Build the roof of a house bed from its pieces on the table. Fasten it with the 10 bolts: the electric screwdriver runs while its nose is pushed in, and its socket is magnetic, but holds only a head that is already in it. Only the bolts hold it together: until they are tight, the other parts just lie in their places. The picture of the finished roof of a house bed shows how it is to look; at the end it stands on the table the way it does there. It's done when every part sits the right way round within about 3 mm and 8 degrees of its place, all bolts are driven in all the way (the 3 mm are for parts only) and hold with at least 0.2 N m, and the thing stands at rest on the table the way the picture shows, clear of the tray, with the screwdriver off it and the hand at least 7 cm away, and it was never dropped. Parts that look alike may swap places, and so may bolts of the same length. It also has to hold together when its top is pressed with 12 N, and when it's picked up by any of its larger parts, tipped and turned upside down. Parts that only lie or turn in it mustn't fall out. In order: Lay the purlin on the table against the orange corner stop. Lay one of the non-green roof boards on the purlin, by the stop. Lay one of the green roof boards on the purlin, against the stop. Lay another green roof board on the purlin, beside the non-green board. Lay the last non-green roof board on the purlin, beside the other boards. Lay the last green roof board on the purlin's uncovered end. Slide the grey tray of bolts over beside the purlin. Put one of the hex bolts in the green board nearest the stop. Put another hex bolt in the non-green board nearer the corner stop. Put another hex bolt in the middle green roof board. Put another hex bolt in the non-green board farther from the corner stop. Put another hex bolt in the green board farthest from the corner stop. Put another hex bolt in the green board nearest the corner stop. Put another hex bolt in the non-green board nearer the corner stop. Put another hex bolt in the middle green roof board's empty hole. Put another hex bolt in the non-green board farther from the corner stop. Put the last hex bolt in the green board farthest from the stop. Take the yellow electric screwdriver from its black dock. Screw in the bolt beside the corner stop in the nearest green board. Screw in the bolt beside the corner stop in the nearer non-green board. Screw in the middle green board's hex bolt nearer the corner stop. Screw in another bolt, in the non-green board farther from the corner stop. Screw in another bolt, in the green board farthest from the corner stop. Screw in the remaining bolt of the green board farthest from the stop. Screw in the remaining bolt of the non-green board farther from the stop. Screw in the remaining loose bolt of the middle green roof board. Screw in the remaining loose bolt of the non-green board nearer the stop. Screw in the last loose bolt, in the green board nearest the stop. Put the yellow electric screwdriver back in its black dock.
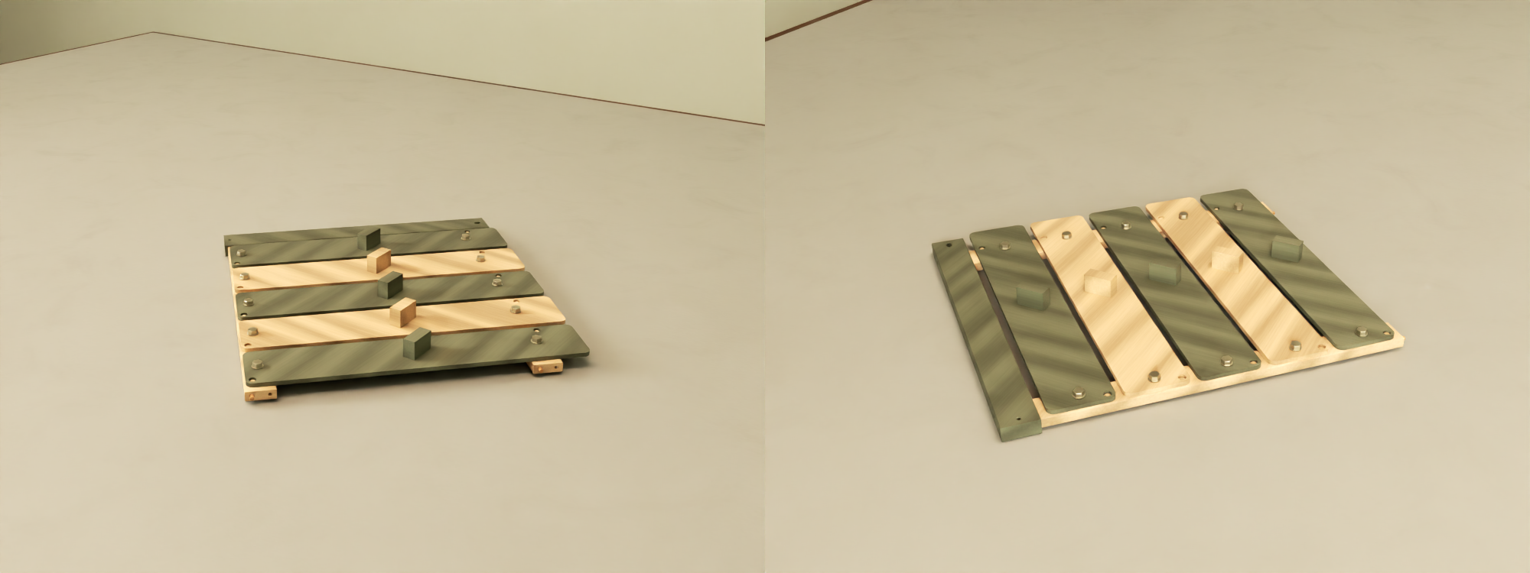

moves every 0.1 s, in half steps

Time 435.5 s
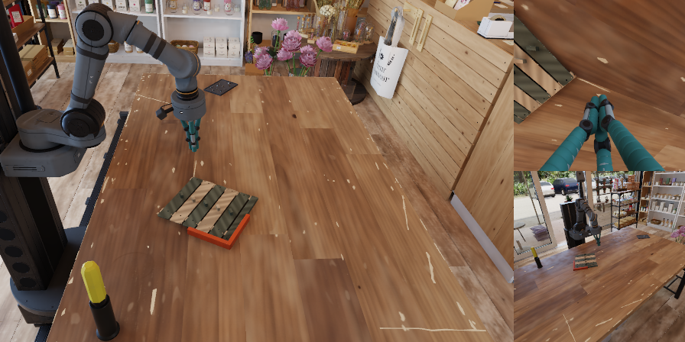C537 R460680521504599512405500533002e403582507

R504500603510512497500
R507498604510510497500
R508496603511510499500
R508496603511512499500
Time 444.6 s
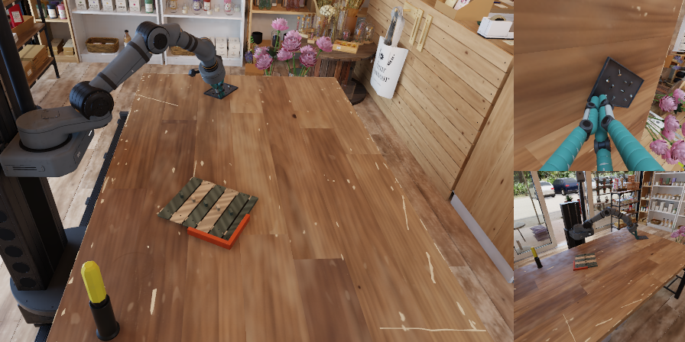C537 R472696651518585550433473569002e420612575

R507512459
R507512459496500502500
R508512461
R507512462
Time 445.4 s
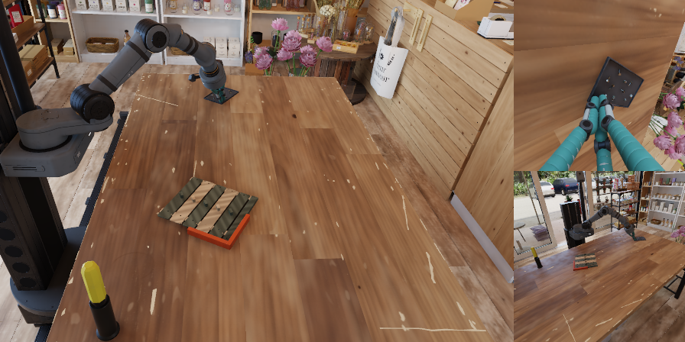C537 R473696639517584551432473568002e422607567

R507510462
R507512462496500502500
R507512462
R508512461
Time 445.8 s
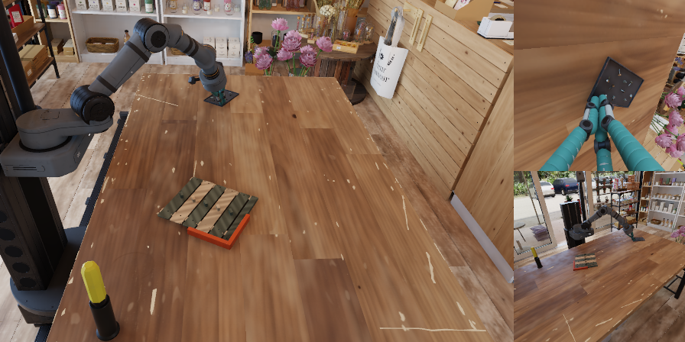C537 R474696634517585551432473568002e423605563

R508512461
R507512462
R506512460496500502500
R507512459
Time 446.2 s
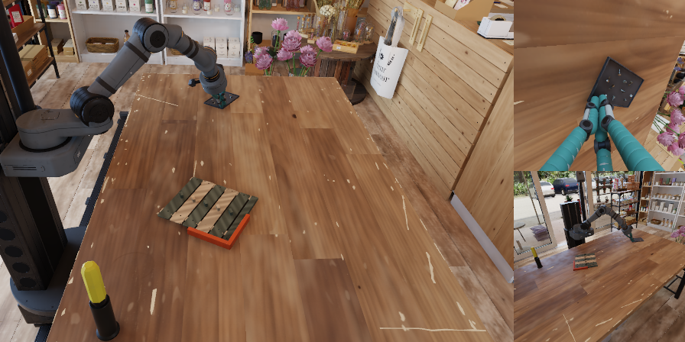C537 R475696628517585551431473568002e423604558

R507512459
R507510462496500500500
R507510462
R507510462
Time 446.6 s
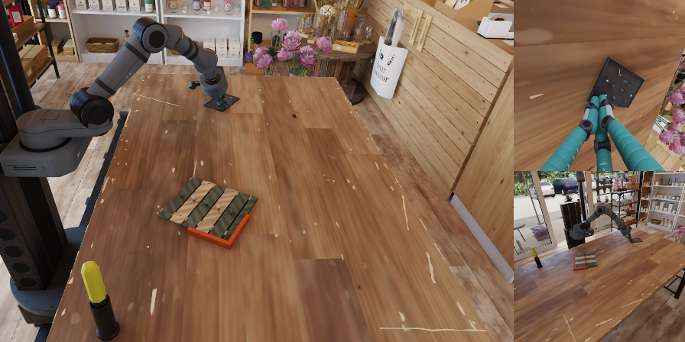C537 R475696622517585550431474567002e424603554

R507512462
R507510462496500502500
R507510462
R508510461
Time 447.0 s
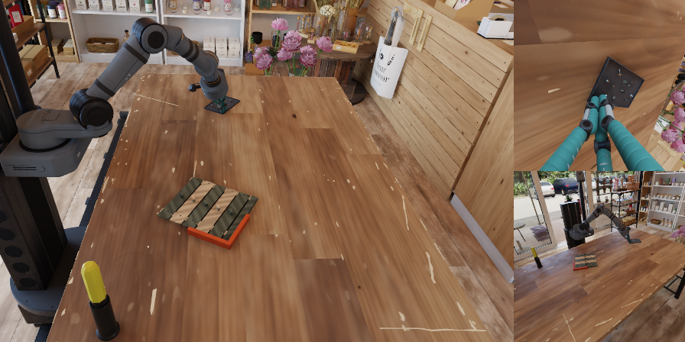C537 R476696617516585550431473567002e425602550

R506510460
R507510462
R507510462
R507510462
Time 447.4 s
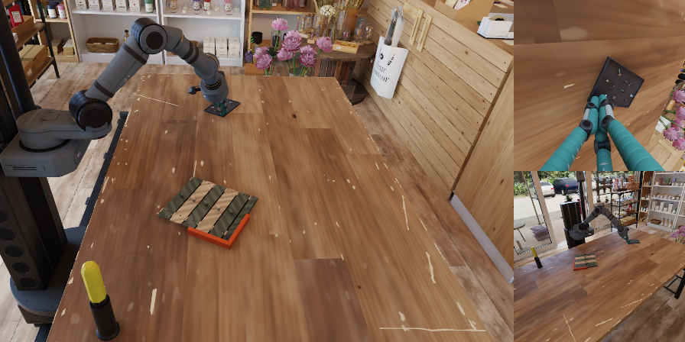C537 R477696611516585550431473567002e425601546

R508510461
R507510462
R507510462
R507510462
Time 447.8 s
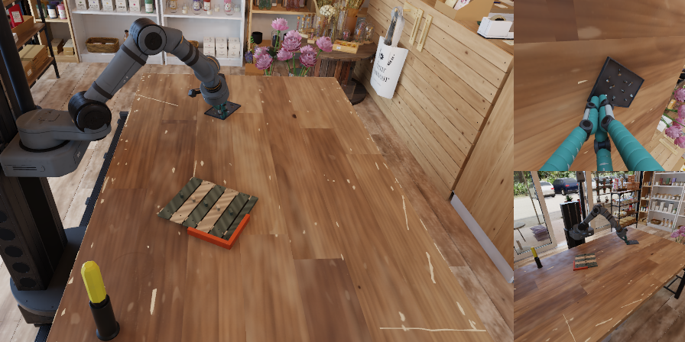C537 R478696605516585550431473567002e425600542

R507510462
R507510462
R506510460
R507510459
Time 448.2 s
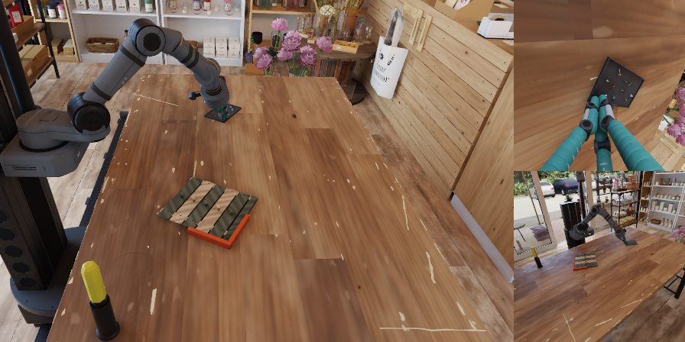C537 R478696599516585550431473567002e425599538

R507510462
R507510462
R507510462
R507510462
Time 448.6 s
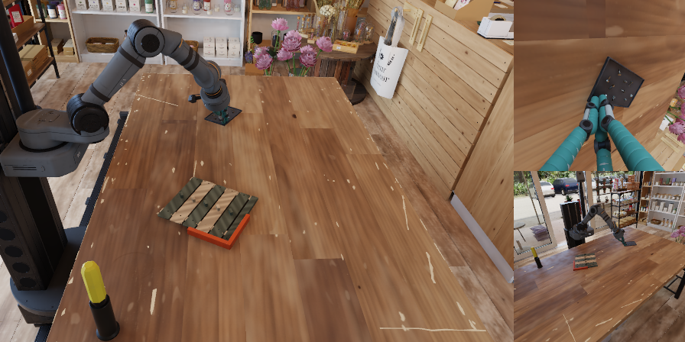C537 R479696593516585550431473567002e426598534

R507510462
R507510462
R507510462
hold
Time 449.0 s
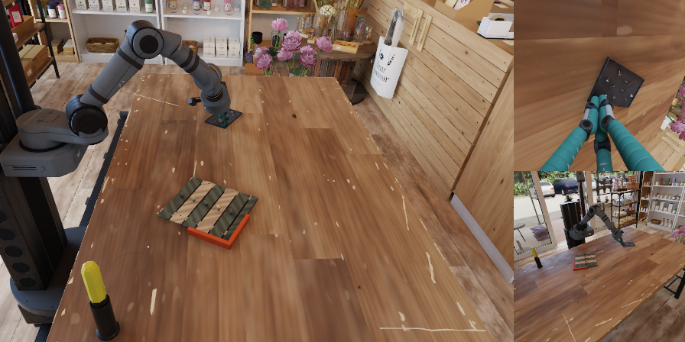C537 R480696588516585550431473567002e426598530

hold
hold
R502510487498500501500
hold
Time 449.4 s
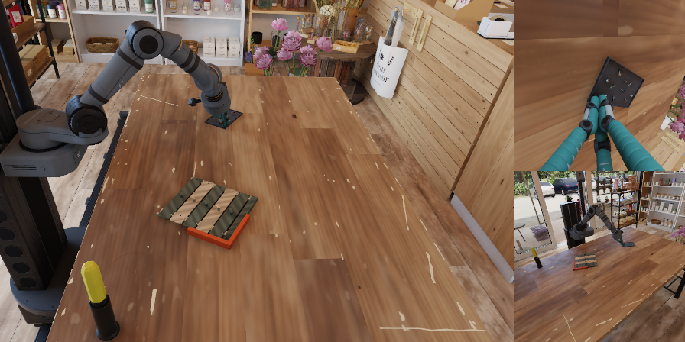C537 R480696588516585551431473567002e426598530

hold
R503510489496500500500e501510490
hold
hold
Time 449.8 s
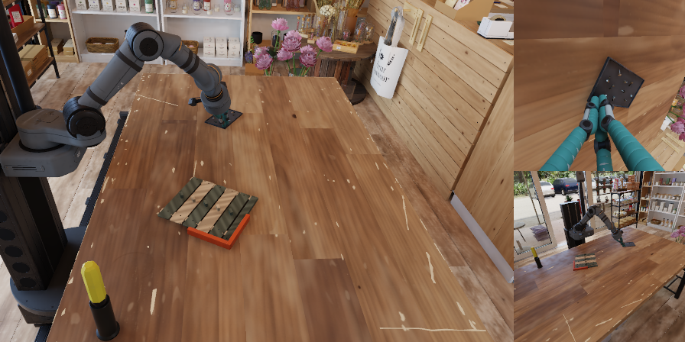C537 R480696588516585550430473567002e426599528

hold
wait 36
R503510485
R504510475
R506510465
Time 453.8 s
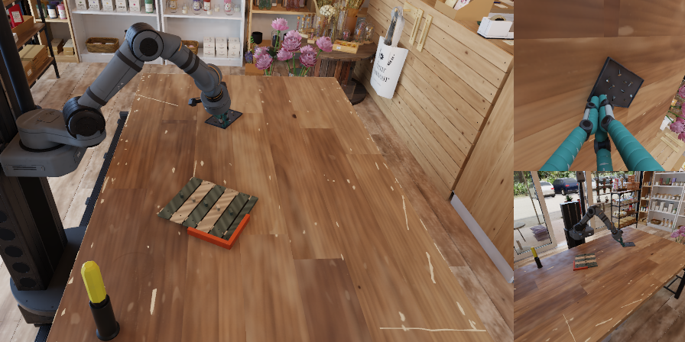C537 R480696588516585551430473566002e426599528

R508510457
R507510459
R507510462
R506510460
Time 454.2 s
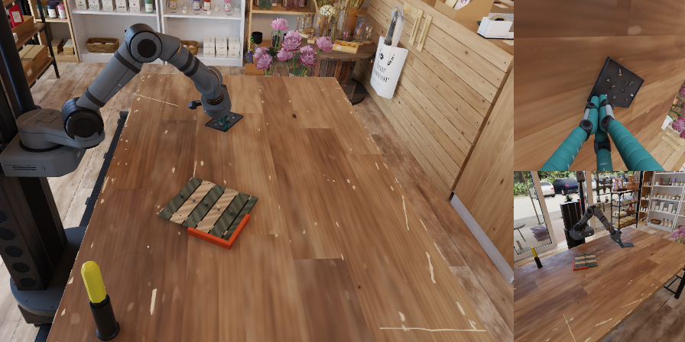C537 R481696582516585551430473566002e426599524

R506510458
R507510462
R506510460
R506510460
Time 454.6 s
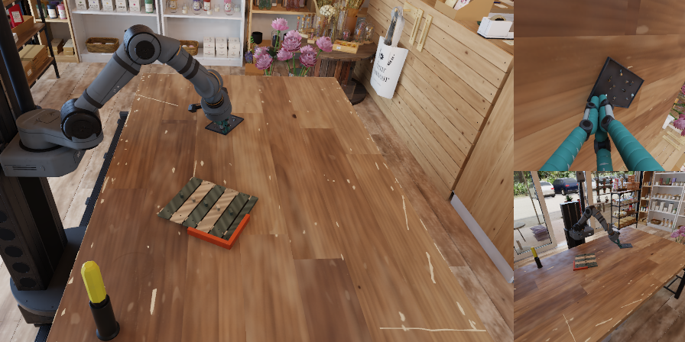C537 R481696576516585551430473566002e426598520

R507510459
R507510459
R506510460
R506510460
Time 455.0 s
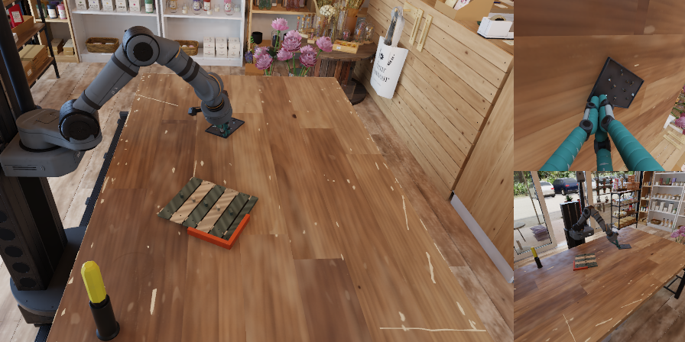C537 R482696570516585551430473566002e426598516

R507510459
R507508459
R507508459
R508510461
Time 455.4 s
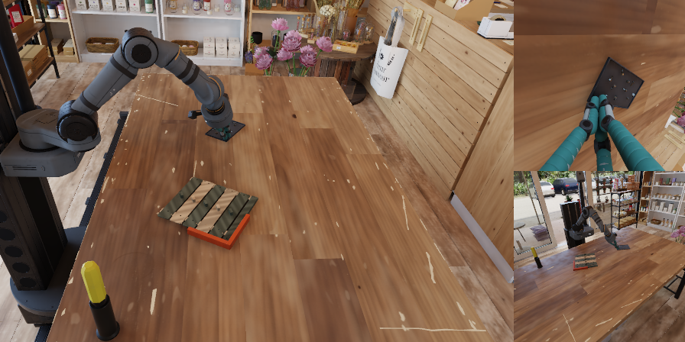C537 R483696564516585551430473566002e426598513

R507508459
R507508459
R506510458
R506508460
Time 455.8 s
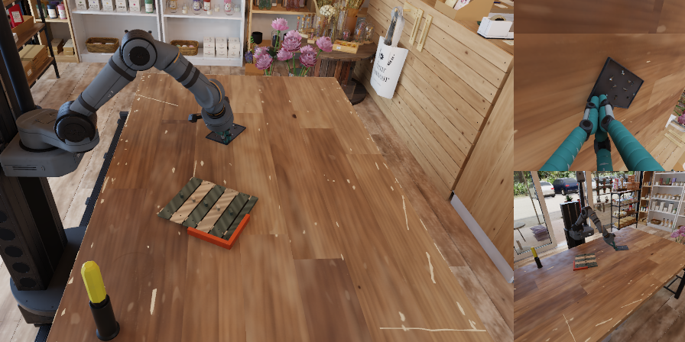C537 R484696558515585551430473566002e427598509

R506508460
R507510462
R506508460
R506508458
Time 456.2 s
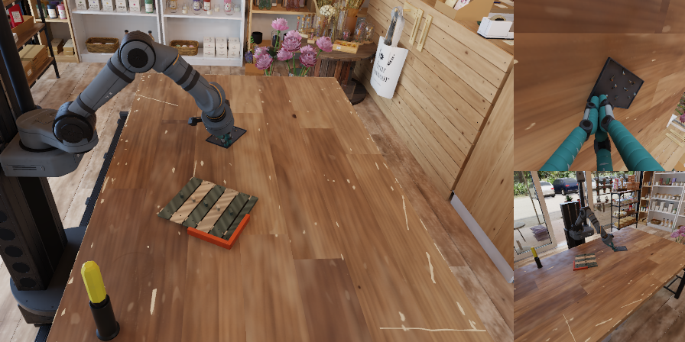C537 R484696553515585550430473566002e427598506

R507508459
R506510458
R507508462
R507508459
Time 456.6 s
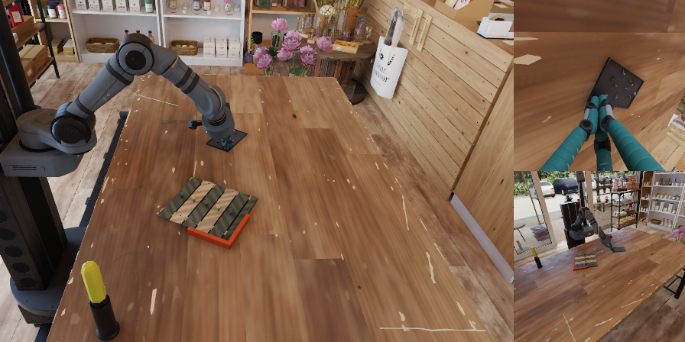C537 R485696547516585551430473566002e427599502

R506510458
R506508460
R506508460
R507508459
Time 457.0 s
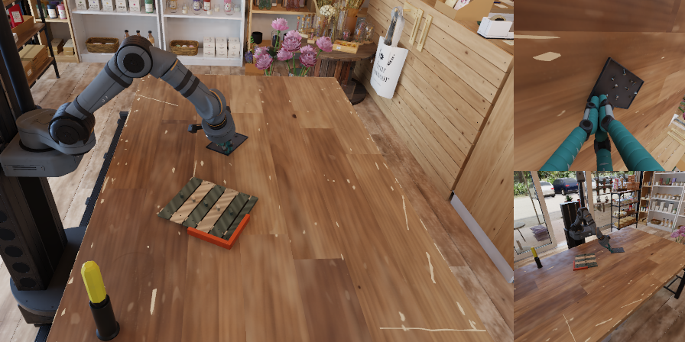C537 R486696541515585551430473566002e427599499

R506508460
R506508460
R506508458
R506508458
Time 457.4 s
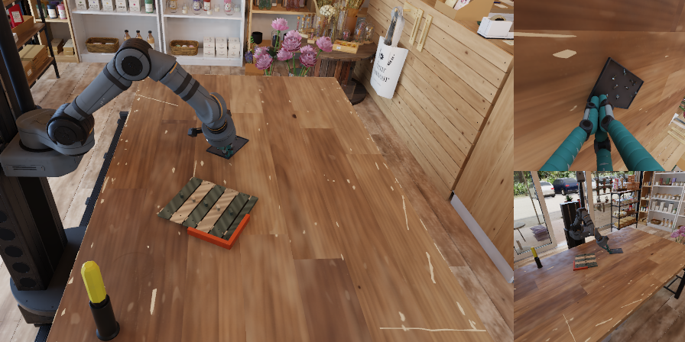C537 R487696536516585550430473566002e427600495

R506508460
R507510459
R506510458
R506510458
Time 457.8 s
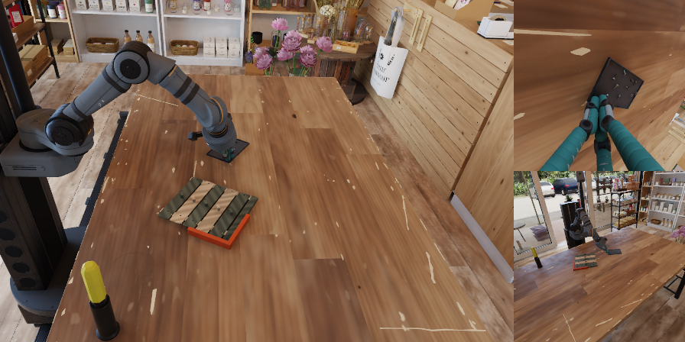C537 R487696530515585551430473566002e428600492

R506508458
R505508456
R506508460
R505508459
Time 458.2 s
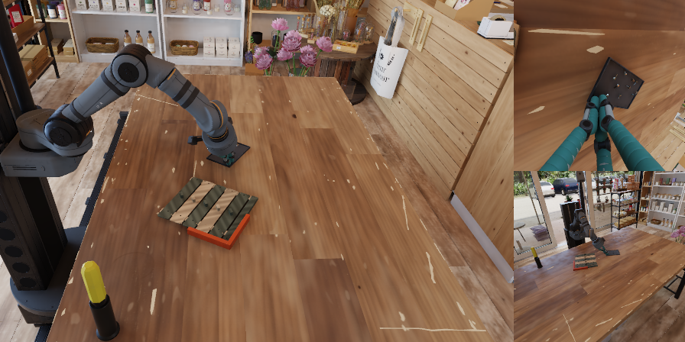C537 R488696524516585550430473567002e428601489

R507508462
R505508459
R506508458
R506508458
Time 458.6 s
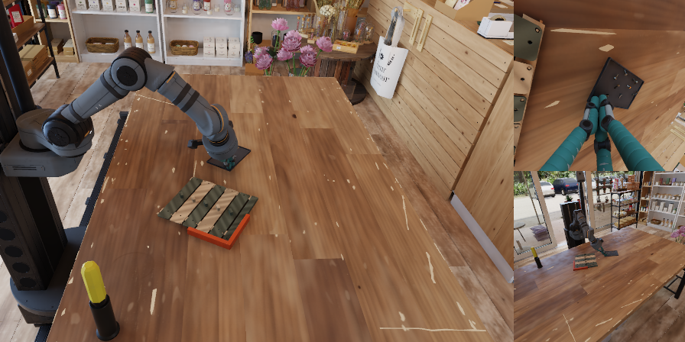C537 R489696518515585551430473566002e428602485

R507508459
R505508459
R505508463
R503508469
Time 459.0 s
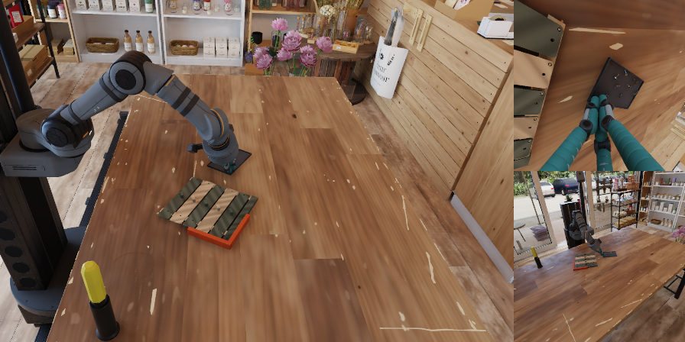C537 R490696513515585550430473567002e428603483

R503508476
hold
hold
hold
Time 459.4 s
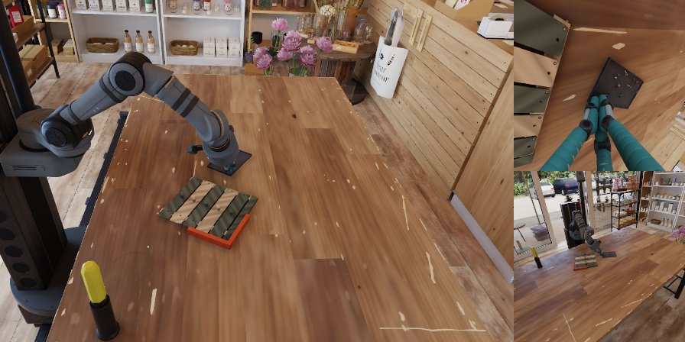C537 R490696512515585551430473566002e428604482

Re506498503
hold
hold
R502510483496500500500
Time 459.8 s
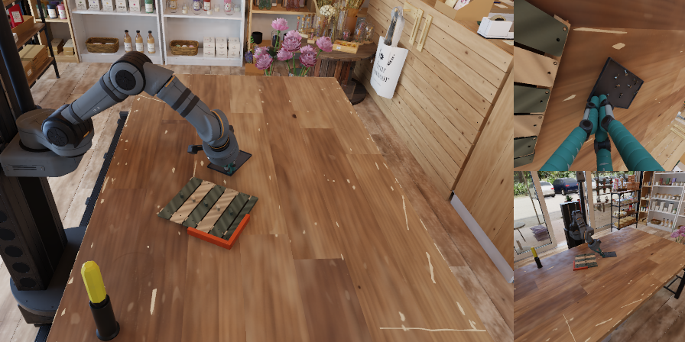C537 R490696512515585551430473566002e429603482

hold
hold
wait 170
R503508485
R502502487
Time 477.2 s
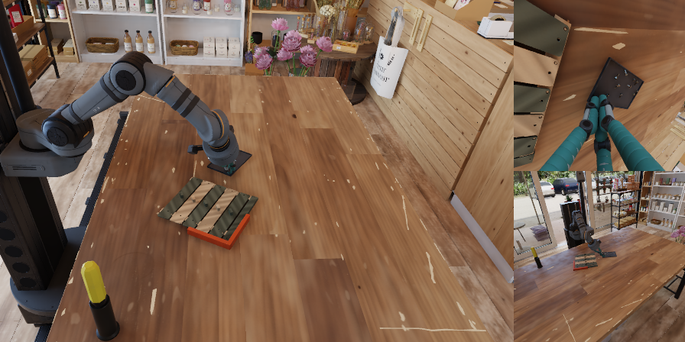C537 R490696512515585551430473566002e429603482

R501492490
R501478493
R499464503495498498514
R500464521485484497500
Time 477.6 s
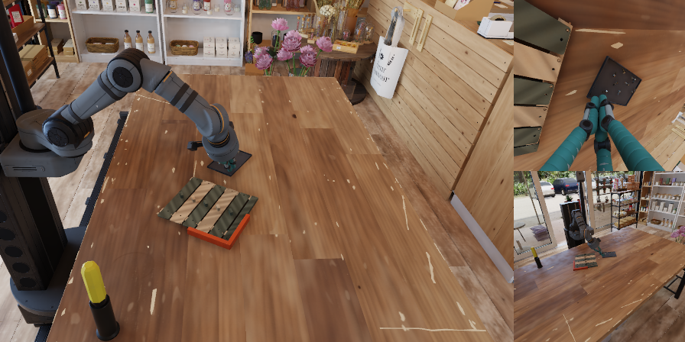C537 R490691511516586549430475567002e427601483

R502474533472470495500
R504488541463462495500
R502496545459456495500
R501500547458452498500
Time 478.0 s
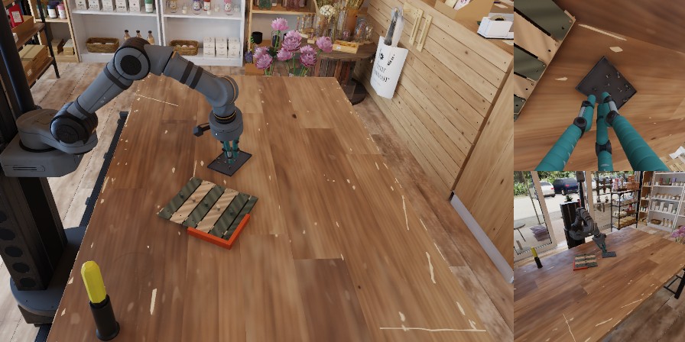C537 R490687519509595529413493549016e428598497

R503502546462452501500
R503508542466456505500
R503512535471464505500
R502516524480476504500
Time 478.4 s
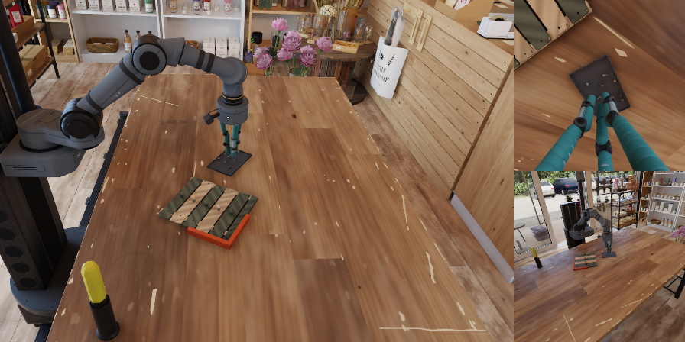C537 R491689528501600505402500519016e434602513

R499518514490486503500
R498516505496494500500
R499510503
R499506503500500500500
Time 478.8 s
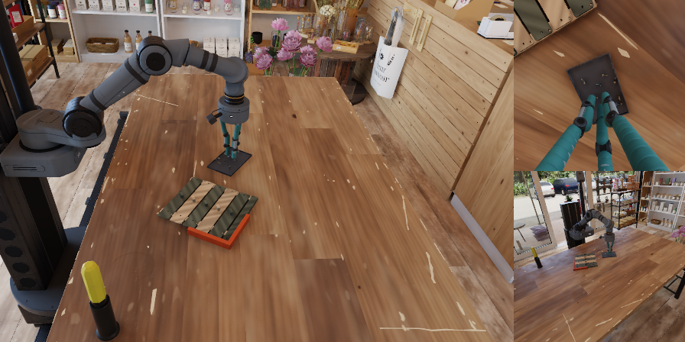C537 R490692530500600500401500512016e435604517

R500506500
hold
R500502500
hold
R500502500
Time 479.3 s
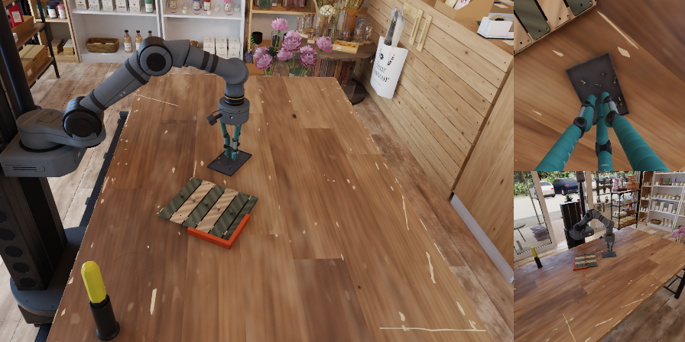C537 R491693530500600500401500513016e435605517

hold
hold
hold
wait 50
R499508498500498500500
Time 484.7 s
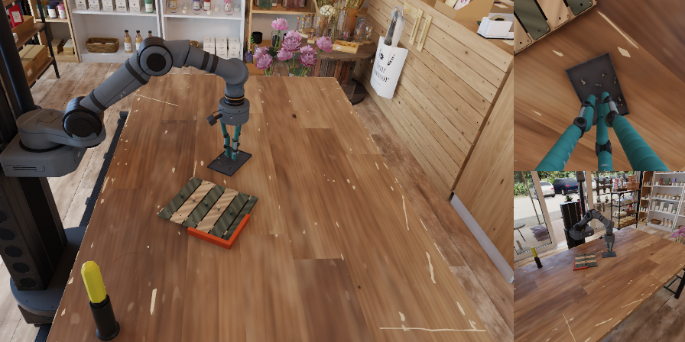C537 R491693530500600500401500512016e435605517

R499518498500496500500
R501520497500496500500
R500514500
R498508501500498500500
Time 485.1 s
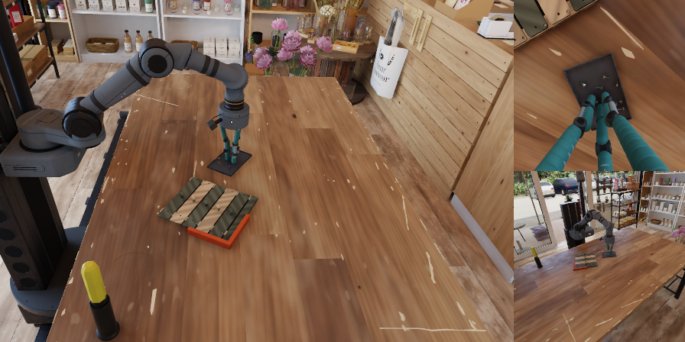C537 R490697530499600500401499510016e436606517

R498506501
hold
R500502500
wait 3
R500502500500500500492
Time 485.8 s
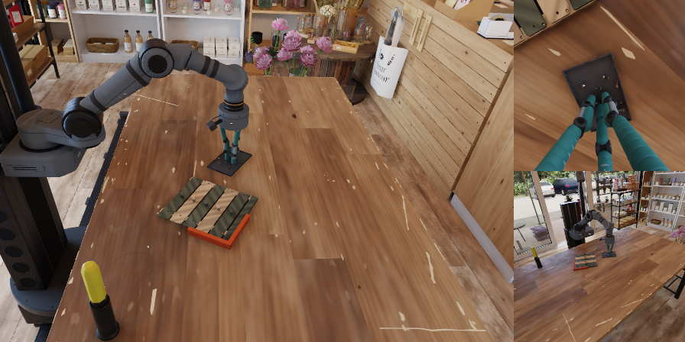C537 R490697530499600500400499510016e436606517

hold
hold
hold
hold
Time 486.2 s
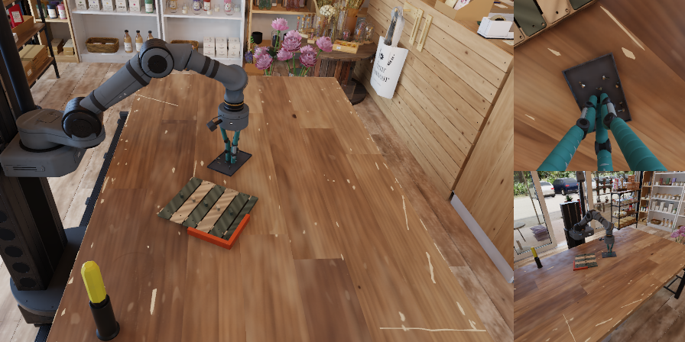C537 R490698530499600500400499510009e436606517

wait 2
R501500502
R501498502
R500494500
R499490498
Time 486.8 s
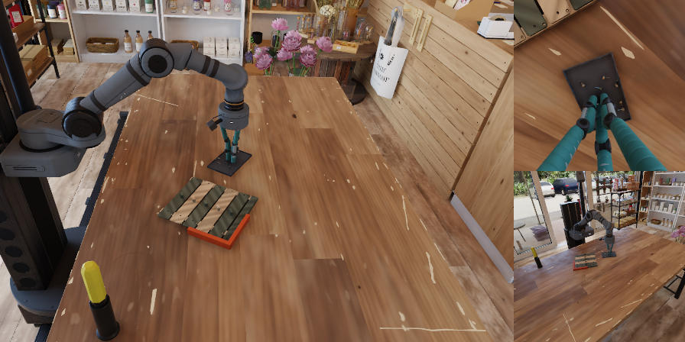C537 R490697530499600500400499510009e436606517

R500488500
R500486500
R500486500
R500486500
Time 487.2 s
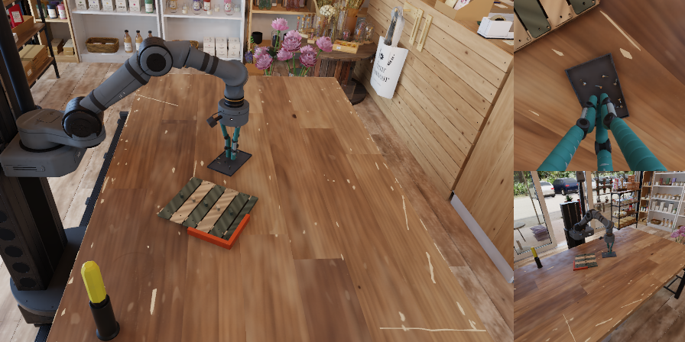C537 R490694530499600500400499510009e435605517

R500490500
R499494498
hold
hold
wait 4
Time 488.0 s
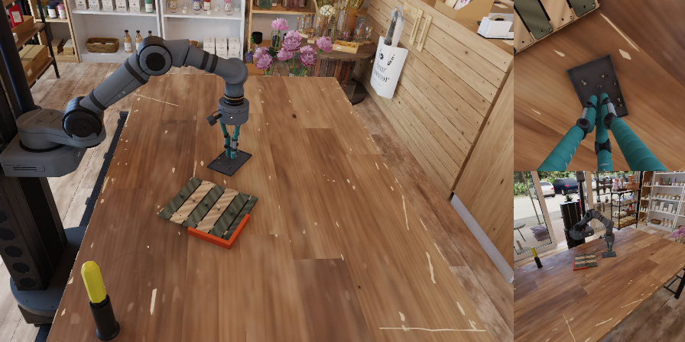C537 R490692530499600500400499510009e435604517

hold
hold
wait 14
R501492497
R502478495497498499500
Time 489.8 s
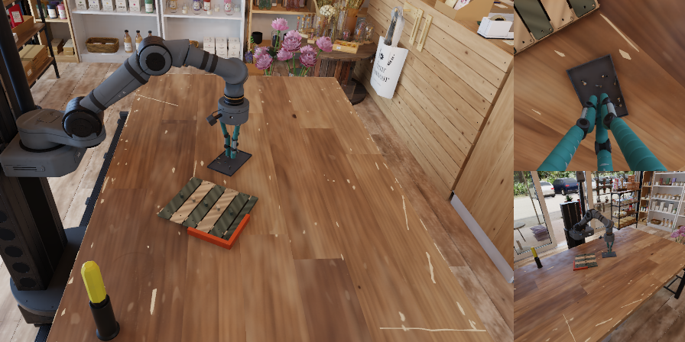C537 R490692530499600500400499510009e435604517

R499470478490486499500
R497470449479470500500
R495478425470458503500
R495488412464450506500
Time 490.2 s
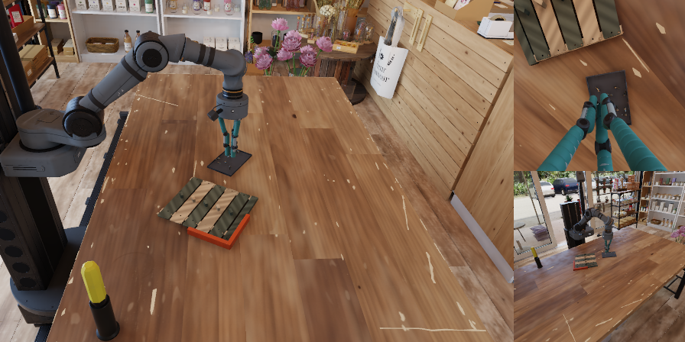C537 R490686519501599486401499489009e433602517

R493496408460446510500
R492498406458444514500
R494500405458446519500
R495500400457450521500
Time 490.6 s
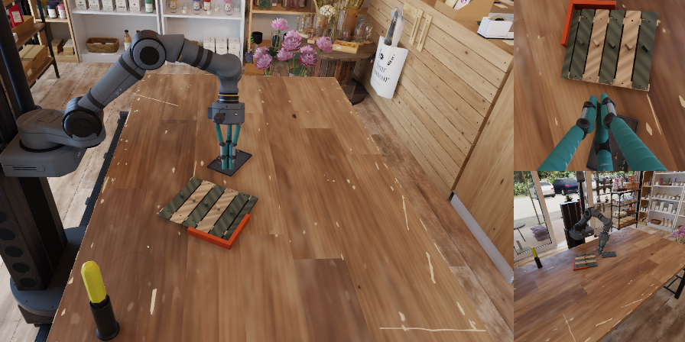C537 R488685499503591458414481453009e431600516

R496500397457450526500
R494500403458452528500
R493498404457456530500
R492492402456458536500
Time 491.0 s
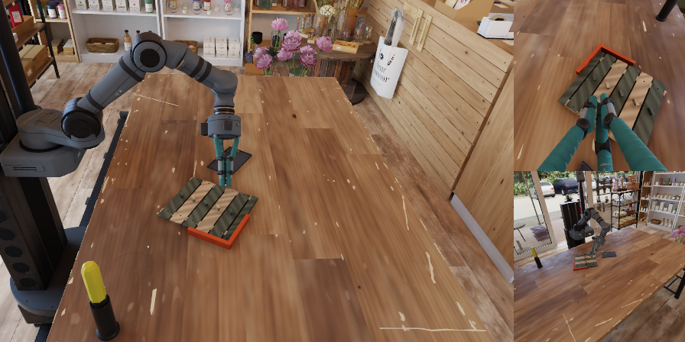C537 R487685477506574433442448437009e432602515

R494492403456462540500
R496492406456466540500
R498496412457470542500
R497504415460474543500
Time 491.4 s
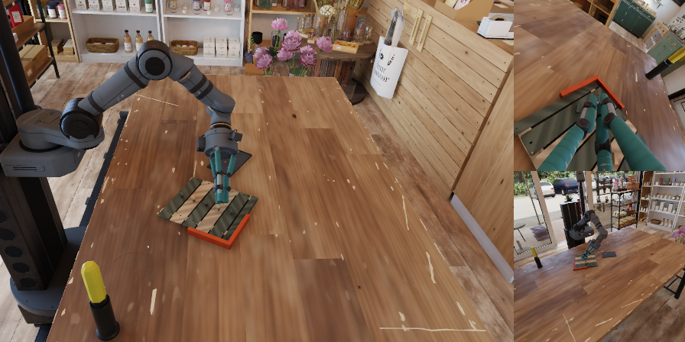C537 R486683456507551414479417449009e437607512

R499514428466480534500
R498524451477486524500
R498530471485492515500
R498530488492496507500
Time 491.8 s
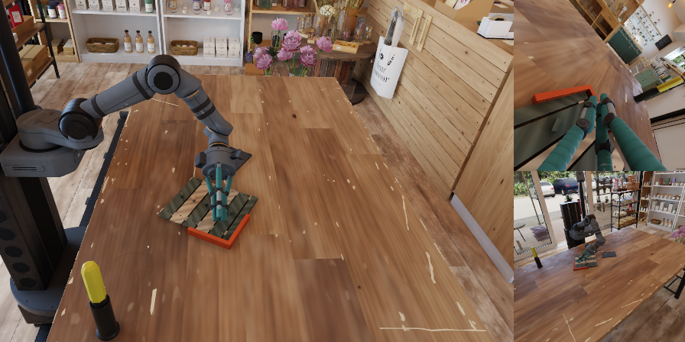C537 R486687444508536407502407464009e443615509

R498524496
R498518501
R499512503
R501508502
